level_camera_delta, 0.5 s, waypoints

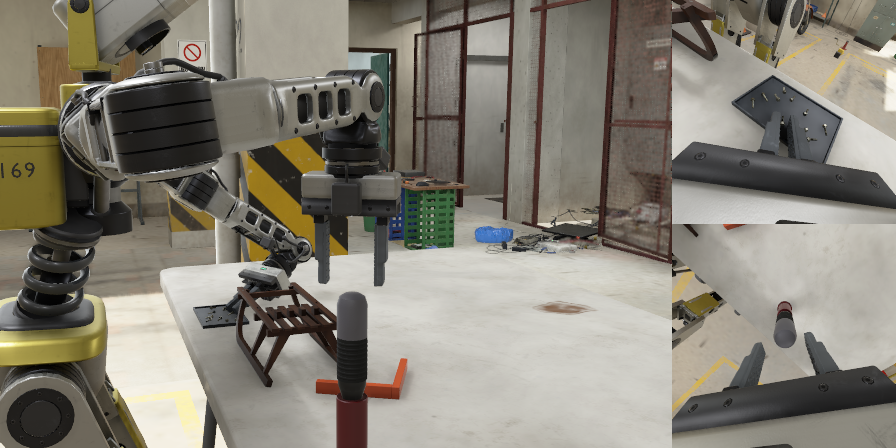R 18 198 841, 0 100 0, 98 0 -19, 56. L -219 429 1513, -60 46 -65, -73 0 68, 12. Base. Camera 447, 0 16 99, 100 0 0

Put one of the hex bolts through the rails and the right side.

L499501500500500500497
